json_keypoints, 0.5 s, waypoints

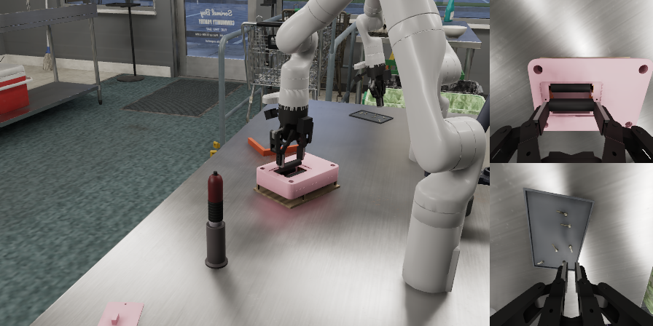R 234 -746 68, -23 7 -97, -30 -95 0, 10. L 410 42 104, 1 -1 -100, -51 -86 0, 66. Camera 152 1186 579, 29 -87 -39, -95 -32 0
{"right": {"points": [261.9, -755.0, 184.4, 238.8, -731.7, 67.9, 229.6, -760.7, 68.0]}, "left": {"points": [409.0, 43.3, 224.0, 387.7, 5.3, 104.2, 432.0, 79.4, 103.9]}}

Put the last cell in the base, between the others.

{"right": {"points": [262.2, -755.0, 172.0, 239.0, -732.0, 55.5, 229.8, -761.1, 55.6]}, "left": {"points": [408.8, 43.6, 219.4, 388.2, 6.8, 99.5, 431.1, 78.5, 99.3]}}
